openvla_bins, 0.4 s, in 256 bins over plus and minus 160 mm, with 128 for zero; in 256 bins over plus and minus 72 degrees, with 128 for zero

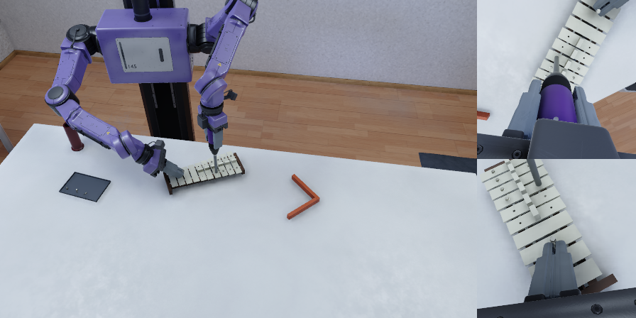R -205 48 1338, 75 45 48, 2 71 -70, 2. L -79 -60 1252, 0 71 71, -59 -57 57, 37. Base. Camera 1040, -1 -70 -72

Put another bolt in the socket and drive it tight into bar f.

128 128 128 128 128 128 0 128 128 128 128 128 128 74 128 128 128
